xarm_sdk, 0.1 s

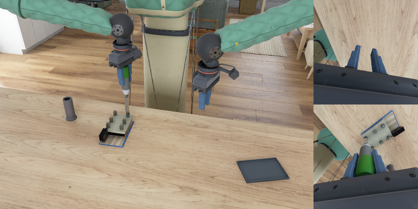R 531 -15 208, 0 0 -100, 94 -34 0, 31. L 589 295 185, 0 0 -100, 94 -34 0, 26. Base. Camera 1413 334 721, -81 -21 -55, -24 97 0
right.set_servo_cartesian([530.8, -14.7, 207.8, 179.9, -0.3, 70.2])
right.set_gripper_position(243)
left.set_servo_cartesian([589.1, 295.0, 185.4, -179.8, 0.1, 70.0])
left.set_gripper_position(204)
base.move(0.0, 0.0, 0.0)

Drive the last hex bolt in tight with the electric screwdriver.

right.set_servo_cartesian([531.0, -14.9, 206.1, 180.1, -0.1, 70.2])
right.set_gripper_position(0)
left.set_servo_cartesian([589.4, 295.1, 185.4, -179.7, 0.0, 70.0])
